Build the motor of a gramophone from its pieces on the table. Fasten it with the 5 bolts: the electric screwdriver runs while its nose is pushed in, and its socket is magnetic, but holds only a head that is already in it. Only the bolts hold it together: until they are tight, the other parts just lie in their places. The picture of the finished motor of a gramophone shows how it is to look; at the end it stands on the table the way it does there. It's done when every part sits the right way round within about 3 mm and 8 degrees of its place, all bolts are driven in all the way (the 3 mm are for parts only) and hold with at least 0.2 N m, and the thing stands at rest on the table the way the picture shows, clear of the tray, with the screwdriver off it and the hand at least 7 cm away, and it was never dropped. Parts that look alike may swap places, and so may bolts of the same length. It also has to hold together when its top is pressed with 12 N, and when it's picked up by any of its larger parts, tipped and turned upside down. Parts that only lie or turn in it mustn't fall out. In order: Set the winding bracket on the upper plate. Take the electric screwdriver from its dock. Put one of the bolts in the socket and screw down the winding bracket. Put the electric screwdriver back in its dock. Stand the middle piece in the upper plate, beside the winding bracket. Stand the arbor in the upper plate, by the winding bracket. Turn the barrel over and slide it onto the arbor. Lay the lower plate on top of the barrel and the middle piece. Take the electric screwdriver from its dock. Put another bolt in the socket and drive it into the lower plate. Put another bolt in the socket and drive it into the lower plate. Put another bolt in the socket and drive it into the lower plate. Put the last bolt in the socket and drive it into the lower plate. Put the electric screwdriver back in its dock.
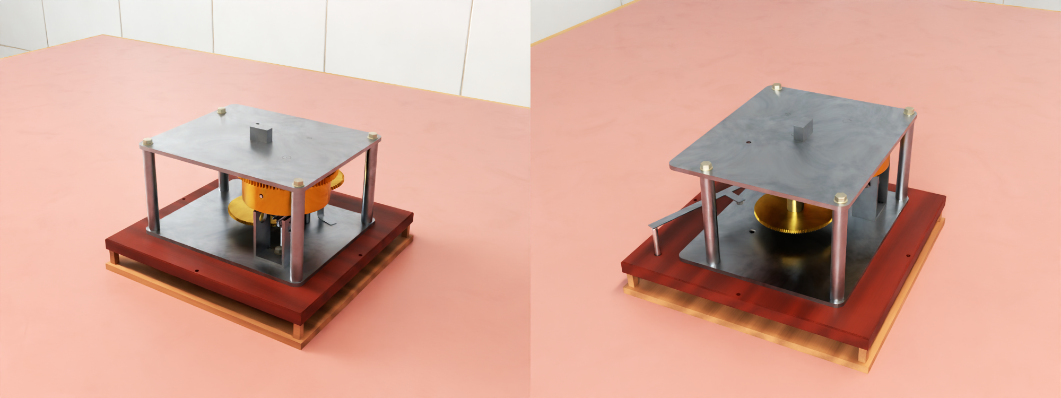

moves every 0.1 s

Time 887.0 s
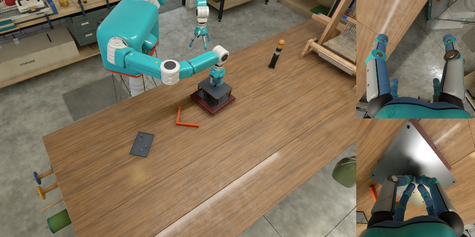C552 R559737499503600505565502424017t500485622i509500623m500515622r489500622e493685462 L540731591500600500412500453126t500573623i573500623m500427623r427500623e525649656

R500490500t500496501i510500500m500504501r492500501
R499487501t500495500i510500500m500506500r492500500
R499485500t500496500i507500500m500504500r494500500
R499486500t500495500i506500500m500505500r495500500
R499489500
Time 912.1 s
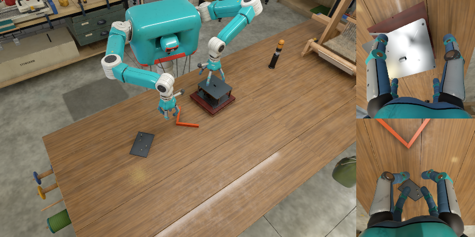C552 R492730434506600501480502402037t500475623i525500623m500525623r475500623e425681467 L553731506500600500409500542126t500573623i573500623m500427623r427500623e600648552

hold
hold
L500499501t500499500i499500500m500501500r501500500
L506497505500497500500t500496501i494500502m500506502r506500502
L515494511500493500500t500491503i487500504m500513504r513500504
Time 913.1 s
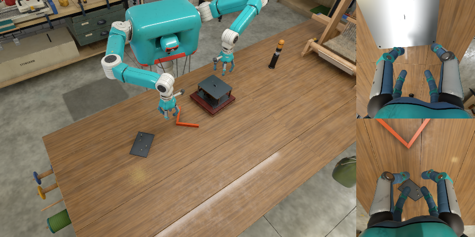C552 R492730434506600501480502402037t500475623i525500623m500525623r475500623e425681467 L573726519500600500401500513070t500547628i536500628m500464628r464500628e612646574

L542487528500482500500t500503496i509500495m500491495r491500495
L542486528500482499500t500509496i521500497m500479497r479500497
L542485527500482499500t500506498i509500498m500491498r491500498e507505547
L542486527500482500500t500502499i509500499m500491499r491500499
L541487526500483500500t500500499i505500499m500495499r495500499
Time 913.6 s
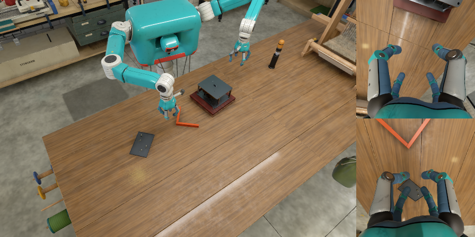C552 R492730434506600501480502402037t500475623i525500623m500525623r475500623e425681467 L597719533500600499402500478082t500550624i545500624m500455624r455500624e618650601

L542487527501483500500t500507499i512500499m500488499r488500499
L542487527501482500500t500501500i504500500m500496500r496500500
L541488527500482499500t500503500i504500500m500496500r496500500
L540488527500482499500t500498500i499500500m500501500r501500500
L540487527500482500500r501500500
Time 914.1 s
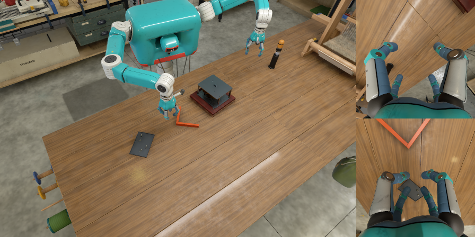C552 R492730434506600501480502402037t500475623i525500623m500525623r475500623e425681467 L621713547500600499415500447093t500553623i553500623m500447623r447500623e618657621

L541486527500483500500t500496500i497500500m500502500r502500500
L542488527501482500500t500495500i494500500m500506500r506500500
L543491527501482499500t500487499i482500499m500517499r517500499
L544494527500482499500t500481498i473500496m500527496r527500496
L544496528500482500500t500478496i469500493m500531493r531500493
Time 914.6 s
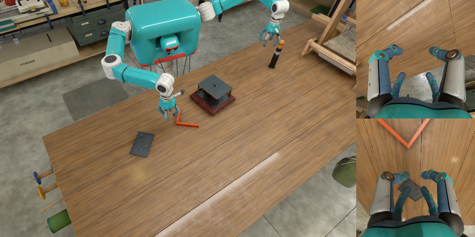C552 R492730434506600501480502402037t500475623i525500623m500525623r475500623e425681467 L645708562500600500439500421065t500540622i538500622m500462622r462500622e616661629

L543497529500482500500t500504501i507500501m500494501r494500501
L542497528500483499500t500505502i511500503m500490503r490500503
L541498527500483499500t500511502i518500503m500483503r483500503
L538499526500484500500t500501501i505500501m500495501r496500501
L529499520501488500500t500503500i504500500m500496500r496500500
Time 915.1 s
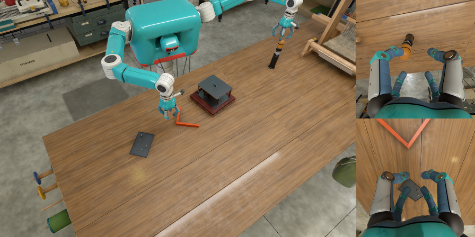C552 R492730434506600501480502402037t500475623i525500623m500525623r475500623e425681467 L668708577499600499468499405066t500540623i540500623m500460623r460500623e617661628

L518498513501492499500
L508498507500496499500
L502498503
hold
hold
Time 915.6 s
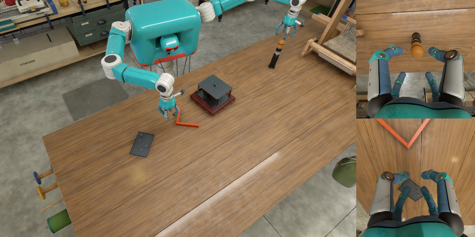C552 R492730434506600501480502402037t500475623i525500623m500525623r475500623e425681467 L673708580500600500475500403070t500542623i542500623m500458623r458500623e617661626

hold
hold
hold
hold
hold
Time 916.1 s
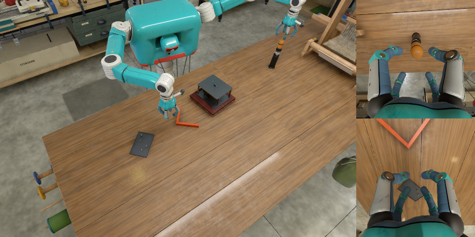C552 R492730434506600501480502402037t500475623i525500623m500525623r475500623e425681467 L673708580500600500475500403070t500542623i542500623m500458623r458500623e617661627

L500498501
hold
hold
hold
hold
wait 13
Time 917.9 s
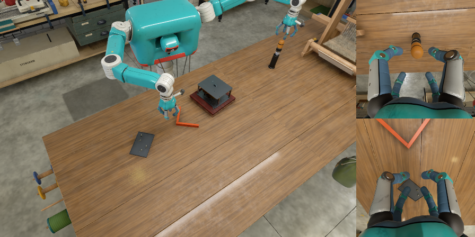C552 R492730434506600501480502402037t500475623i525500623m500525623r475500623e425681467 L673708580500600500475500403070t500542623i542500623m500458623r458500623e617661626

L499504499
L499513496
L500522497
L500529499
L499532502
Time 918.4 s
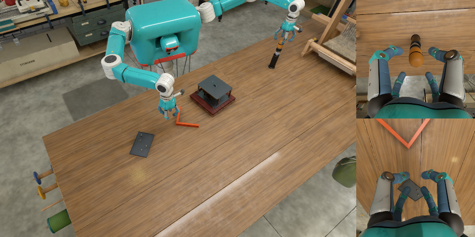C552 R492730434506600501480502402037t500475623i525500623m500525623r475500623e425681467 L673718579500600500475500403070t500542623i542500623m500458623r458500623e618662626

L499532502
L500529502
L500525501
L500519500
L500513501
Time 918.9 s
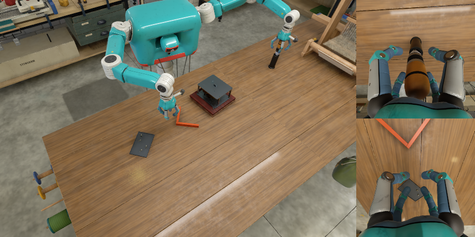C552 R492730434506600501480502402037t500475623i525500623m500525623r475500623e425681467 L673733579500600500475500403070t500542623i542500623m500458623r458500623e619663624

L500507501
hold
hold
hold
hold
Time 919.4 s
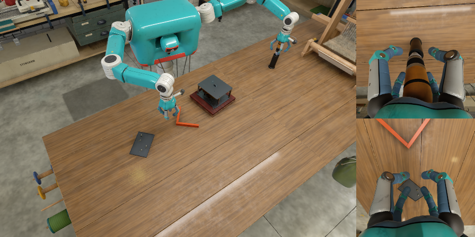C552 R492730434506600501480502402037t500475623i525500623m500525623r475500623e425681467 L673736579500600500475500403070t500542623i542500623m500458623r458500623e619663624

hold
hold
hold
hold
hold
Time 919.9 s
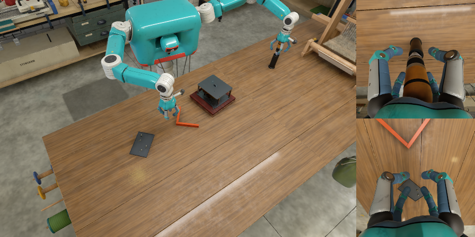C552 R492730434506600501480502402037t500475623i525500623m500525623r475500623e425681467 L673736579500600500475500403070t500542623i542500623m500458623r458500623e619663624

hold
hold
hold
hold
hold
